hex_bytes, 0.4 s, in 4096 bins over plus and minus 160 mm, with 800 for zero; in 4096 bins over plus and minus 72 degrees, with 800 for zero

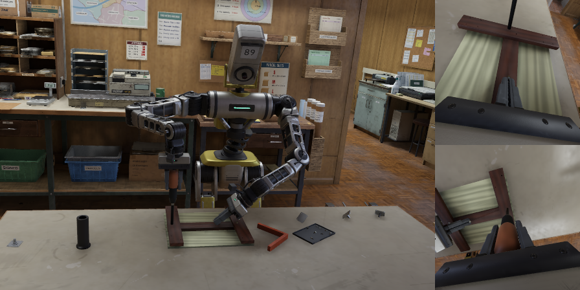R -126 570 1398, 0 100 -1, -99 0 -17, 35. L 45 721 1442, -74 66 -10, -13 0 99, 2. Base. Camera 1515, 2 28 96, 100 -6 0

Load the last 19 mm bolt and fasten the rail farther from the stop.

7EC7DF702800800800C6A800800800800800800FFF800800800
